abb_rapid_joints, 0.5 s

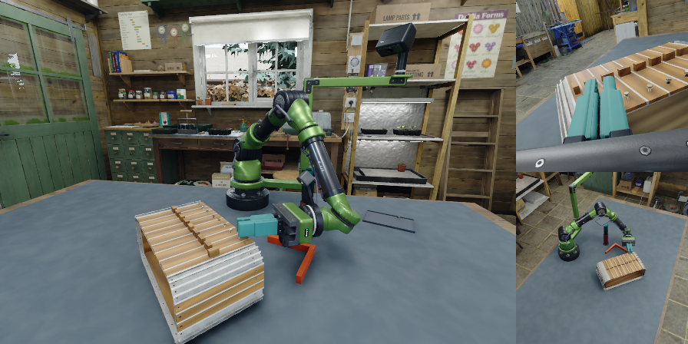R joints -39 54 0 90 -123 122 -76, 466 98 147, 44 -90 3, -90 -44 -3, 6. Camera 864 198 366, -95 -17 -26, -18 98 0
MoveAbsJ [-38.5,54.4,-0.2,89.5,-123.3,122.4,-76.3], vmax, fine, tool0;
g_MoveTo 6.1;

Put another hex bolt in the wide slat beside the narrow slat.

MoveAbsJ [-38.0,54.5,0.6,89.7,-125.1,124.0,-75.0], vmax, fine, tool0;
g_MoveTo 0.0;
